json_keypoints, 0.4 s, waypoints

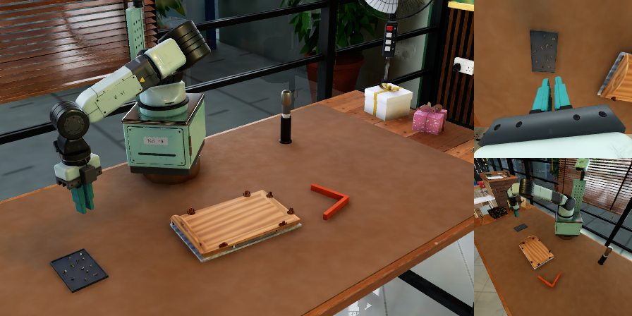R -58 -547 192, 0 0 -100, 49 87 1, 12. Camera 485 -1601 875, -14 88 -45, 99 15 -2
{"arm": {"points": [-58.7, -547.8, 312.5, -66.2, -561.1, 192.4, -50.7, -533.4, 192.6]}}

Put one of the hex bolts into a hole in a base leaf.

{"arm": {"points": [-87.0, -556.1, 313.6, -94.9, -569.3, 193.5, -78.9, -541.9, 193.6]}}
